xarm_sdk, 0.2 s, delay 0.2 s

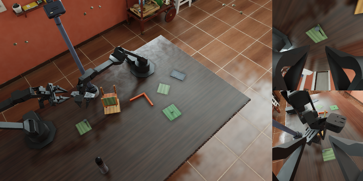R 135 -194 318, 19 75 -64, 97 -25 0, 50. L 169 -140 161, 24 -37 -90, 70 70 -10, 34. Camera 941 -272 1317, -46 34 -82, 63 77 -3
right.set_servo_cartesian([134.9, -194.3, 317.8, 179.6, -50.5, 76.1])
right.set_gripper_position(643)
left.set_servo_cartesian([169.1, -140.4, 160.9, -173.6, 25.2, 137.7])
left.set_gripper_position(443)

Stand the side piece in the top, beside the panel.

right.set_servo_cartesian([134.9, -194.3, 317.7, 179.6, -50.4, 76.1])
right.set_gripper_position(650)
left.set_servo_cartesian([160.9, -158.8, 92.1, -178.8, 28.3, 128.9])
